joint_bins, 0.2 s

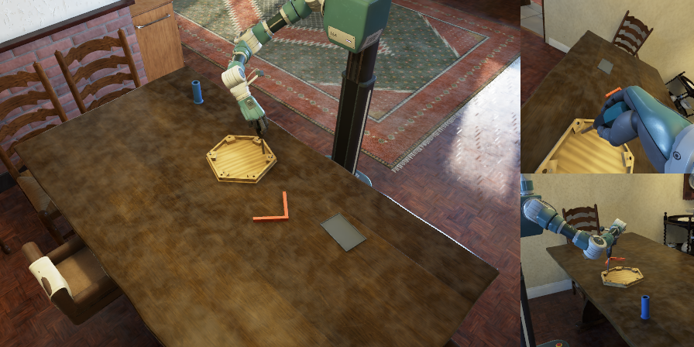R joints 49 33 -54 88 86 -71 -37, 520 -17 954, -14 8 -99, 20 98 5, 25, tips 15 26 124, 23 64 125, 6 67 125, -10 43 56, -22 42 51. Torso joints 791. Base. Camera 1360 918 2011, -46 -52 -72, -73 68 -2

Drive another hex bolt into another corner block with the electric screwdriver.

139 118 121 117 119 119 145 27 128 128 128 128 128 128 128 128 128 128 128 128 128 128 128 128 128 128 128
